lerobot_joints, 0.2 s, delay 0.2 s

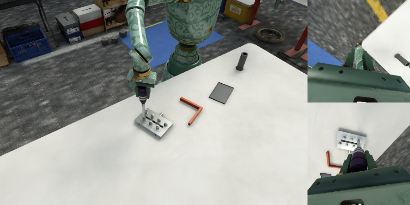R joints 23 105 -49 65 142 -82 44, 264 -740 203, -1 1 -100, -87 -50 0, 37. L joints 61 70 -40 119 141 -140 115, 400 360 267, 0 0 -100, 30 -95 -1, 24. Torso joints 322. Base. Camera 758 -1227 911, -45 51 -74, 75 66 0
{"right_j1.pos": 23.4, "right_j2.pos": 105.0, "right_j3.pos": -48.9, "right_j4.pos": 64.7, "right_j5.pos": 142.3, "right_j6.pos": -81.8, "right_j7.pos": 44.1, "right_grip.pos": 34, "left_j1.pos": 61.2, "left_j2.pos": 69.6, "left_j3.pos": -40.3, "left_j4.pos": 119.2, "left_j5.pos": 140.6, "left_j6.pos": -140.2, "left_j7.pos": 115.1, "left_grip.pos": 22, "t1.pos": 322.1, "forward.pos": 0.0, "left.pos": 0.0, "turn_left.pos": 0.0}

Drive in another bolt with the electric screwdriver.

{"right_j1.pos": 23.1, "right_j2.pos": 103.7, "right_j3.pos": -48.9, "right_j4.pos": 64.1, "right_j5.pos": 141.4, "right_j6.pos": -81.0, "right_j7.pos": 43.8, "right_grip.pos": 25, "left_j1.pos": 61.5, "left_j2.pos": 69.4, "left_j3.pos": -40.6, "left_j4.pos": 119.1, "left_j5.pos": 140.7, "left_j6.pos": -140.4, "left_j7.pos": 115.4, "left_grip.pos": 22, "t1.pos": 322.1, "forward.pos": 0.0, "left.pos": 0.0, "turn_left.pos": 0.0}
